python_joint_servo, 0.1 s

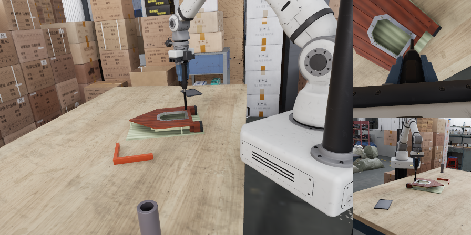R joints -11 36 90 0 53 -5, 636 111 201, 0 0 -100, 28 -96 0, 30. Torso joints 503. Base. Camera -352 619 427, 85 -40 -34, -45 -89 -8
arm.servo_j([-0.193, 0.629, 1.577, -0.005, 0.932, -0.090])
arm.gripper.move(0.030)
torso.move(0.503)
base.move(0.000, 0.000, 0.000)

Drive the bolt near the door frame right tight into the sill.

arm.servo_j([-0.194, 0.632, 1.583, -0.005, 0.924, -0.089])
arm.gripper.move(0.000)
